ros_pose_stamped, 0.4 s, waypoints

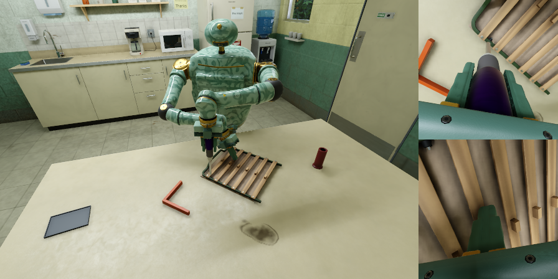R 426 144 35, 16 48 -86, 28 82 50, 0. L 581 56 189, 0 1 -100, -16 99 1, 36. Base. Camera 1240 259 692, -80 -24 -55, -27 96 -3
right_pose: {position: {x: 0.4263, y: 0.1438, z: 0.0353}, orientation: {x: 0.158, y: 0.952, z: 0.258, w: 0.041}}
right_gripper: {position: 0.0000}
left_pose: {position: {x: 0.5810, y: 0.0560, z: 0.1887}, orientation: {x: -0.083, y: 0.997, z: 0.004, w: 0.000}}
left_gripper: {position: 0.0362}
base: {forward: 0.0000, left: 0.0000, turn_left: 0.000}

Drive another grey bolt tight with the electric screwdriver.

right_pose: {position: {x: 0.4267, y: 0.1438, z: 0.0292}, orientation: {x: 0.158, y: 0.953, z: 0.254, w: 0.040}}
left_pose: {position: {x: 0.5746, y: 0.0381, z: 0.1825}, orientation: {x: -0.082, y: 0.997, z: 0.003, w: 0.000}}
left_gripper: {position: 0.0258}
base: {forward: -0.0001, left: 0.0002, turn_left: 0.000}
